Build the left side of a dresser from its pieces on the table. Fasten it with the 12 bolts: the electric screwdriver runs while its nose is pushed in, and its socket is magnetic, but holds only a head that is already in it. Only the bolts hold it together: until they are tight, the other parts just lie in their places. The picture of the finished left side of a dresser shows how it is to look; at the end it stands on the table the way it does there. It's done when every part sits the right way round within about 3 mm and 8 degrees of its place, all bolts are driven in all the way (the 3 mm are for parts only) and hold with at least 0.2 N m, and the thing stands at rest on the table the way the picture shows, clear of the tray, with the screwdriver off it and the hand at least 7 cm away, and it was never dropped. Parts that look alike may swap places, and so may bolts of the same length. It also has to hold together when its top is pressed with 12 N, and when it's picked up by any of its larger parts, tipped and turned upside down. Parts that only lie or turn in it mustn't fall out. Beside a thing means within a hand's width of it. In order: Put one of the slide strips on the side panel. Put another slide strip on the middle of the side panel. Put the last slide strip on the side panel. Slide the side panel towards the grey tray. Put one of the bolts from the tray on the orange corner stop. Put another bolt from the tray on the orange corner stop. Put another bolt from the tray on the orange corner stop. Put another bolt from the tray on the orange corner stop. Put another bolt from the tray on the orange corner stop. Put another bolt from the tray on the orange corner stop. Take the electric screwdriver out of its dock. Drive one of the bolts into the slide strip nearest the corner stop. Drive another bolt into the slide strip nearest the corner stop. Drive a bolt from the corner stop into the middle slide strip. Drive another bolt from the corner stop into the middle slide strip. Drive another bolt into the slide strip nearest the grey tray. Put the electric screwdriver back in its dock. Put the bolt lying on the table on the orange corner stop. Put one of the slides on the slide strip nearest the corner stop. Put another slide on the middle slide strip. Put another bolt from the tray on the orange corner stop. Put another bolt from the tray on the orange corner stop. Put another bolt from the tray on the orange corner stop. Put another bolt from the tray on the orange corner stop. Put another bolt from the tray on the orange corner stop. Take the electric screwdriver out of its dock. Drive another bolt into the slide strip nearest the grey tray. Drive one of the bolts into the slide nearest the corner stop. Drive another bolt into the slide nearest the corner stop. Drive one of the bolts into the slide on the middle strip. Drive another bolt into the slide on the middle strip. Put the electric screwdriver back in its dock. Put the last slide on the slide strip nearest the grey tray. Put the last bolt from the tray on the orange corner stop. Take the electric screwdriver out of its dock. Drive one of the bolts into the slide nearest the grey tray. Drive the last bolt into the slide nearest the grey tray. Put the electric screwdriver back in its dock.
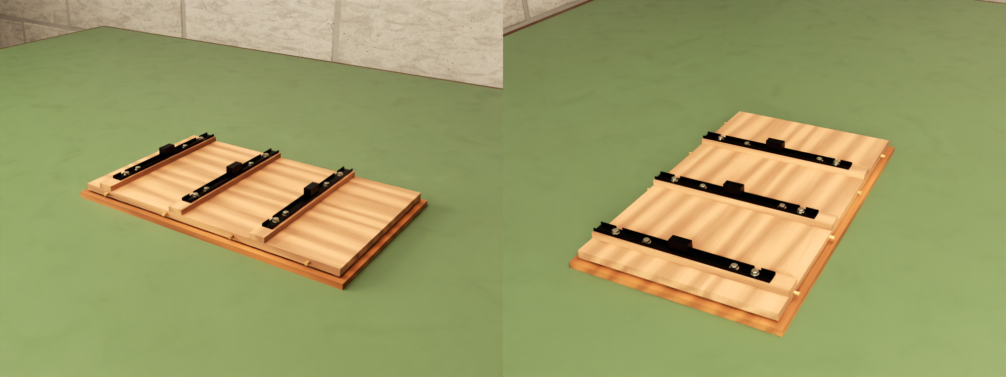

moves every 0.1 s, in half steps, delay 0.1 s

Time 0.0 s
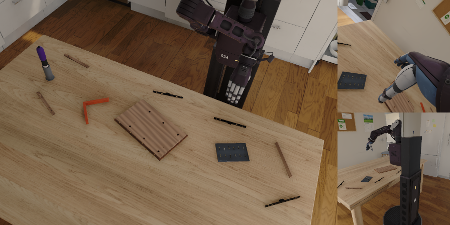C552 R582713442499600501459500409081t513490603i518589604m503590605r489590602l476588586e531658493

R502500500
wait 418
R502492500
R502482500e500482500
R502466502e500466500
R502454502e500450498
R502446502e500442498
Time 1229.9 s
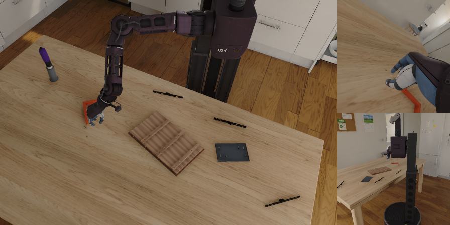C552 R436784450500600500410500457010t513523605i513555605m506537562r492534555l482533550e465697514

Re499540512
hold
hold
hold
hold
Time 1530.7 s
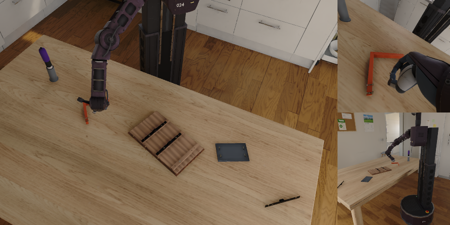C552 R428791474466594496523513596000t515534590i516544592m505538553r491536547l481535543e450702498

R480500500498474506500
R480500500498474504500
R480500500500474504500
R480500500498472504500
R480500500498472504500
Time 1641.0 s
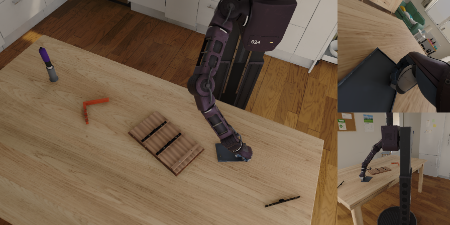C552 R604804424500600499600501505000t515534589i516545591m506537555r492534550l482534545e546714450

R500490502l500501499
R500488502t501504498r500501499l500501499
R502488502r500501499
R502490500m500500499
Rr500501499
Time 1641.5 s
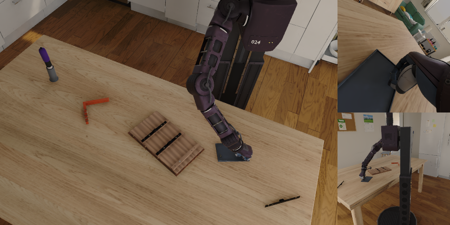C552 R603802424500600499600501505000t515534590i516545591m506538553r492535548l482535543e544712449

hold
R502500502
hold
Rt500503499
hold
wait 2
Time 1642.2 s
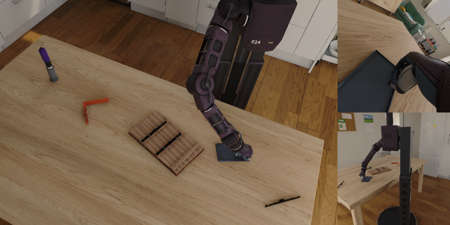C552 R603802424500600499600501505000t515534590i516545591m506538553r492536547l482535543e544711449

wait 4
R502494500
R502482500
R502468500
R504454500
R504448500
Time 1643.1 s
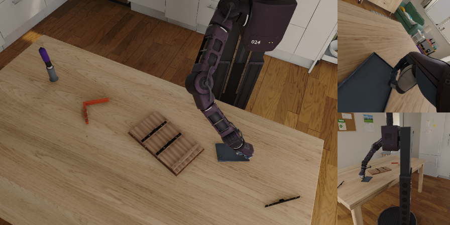C552 R604798424500600498600500505000t515534590i516545591m506538553r492536547l482535543e543709448

R502448500i501496497
R502456502
R502464502
R502476504
hold
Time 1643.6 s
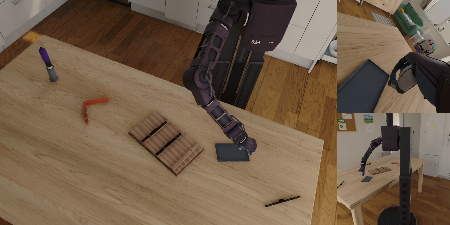C552 R604787424500600498600500505000t515534590i516545591m506538553r492536547l482535543e540698444

hold
hold
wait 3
B498497500
B494487499
B488474499
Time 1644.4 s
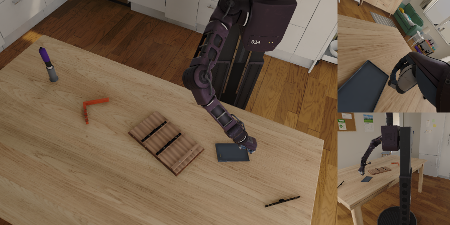C552 R604787424499600499600501505000t515534590i516545591m506538553r492536547l482535543e539697444

R494498504 B482461498
B477452498
B474446497
B474445497
B475448498
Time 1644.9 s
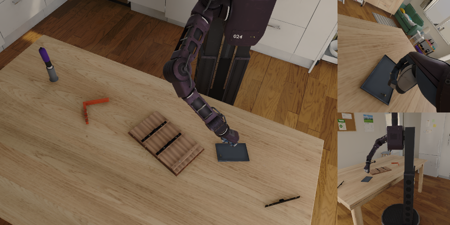C552 R585787432499600499600501504000t515534590i516545591m506538553r492536547l482535543e518697453

B479455498
B484466498
B490479499
hold
hold
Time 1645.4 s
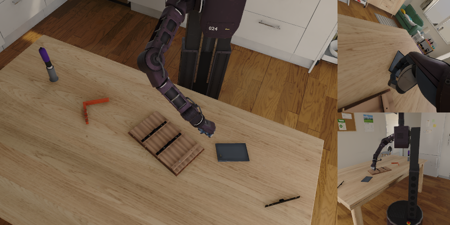C552 R560787444500600498600500503000t515534590i516545591m506538553r492536547l482535543e497697463

hold
hold
hold
hold
hold
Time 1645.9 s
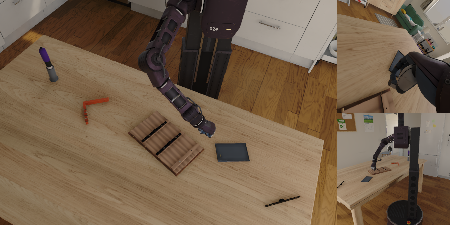C552 R561787443500600499600500503000t515534590i516545591m506538553r492536547l482535543e497697464

hold
hold
hold
hold
hold
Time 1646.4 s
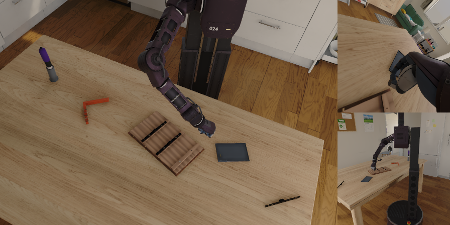C552 R561787443500600499600501503000t515534590i516545591m506538553r492536547l482535543e497697464

hold
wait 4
R492500503500496500500
R473500508502490502500
R459500513504484502500
R451500514504482502500
